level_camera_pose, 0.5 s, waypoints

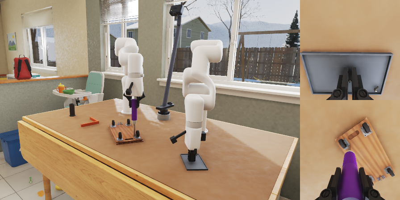R -85 282 1184, -1 100 -1, -97 0 26, 31. L 208 470 926, 0 100 0, -7 0 100, 6. Camera 500, 0 21 98, 100 -2 0
R479570546499600499403500526031 L552617482500600500493500600006

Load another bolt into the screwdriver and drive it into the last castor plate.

R479572546499600499403499526000 L552617482500600500493500600021
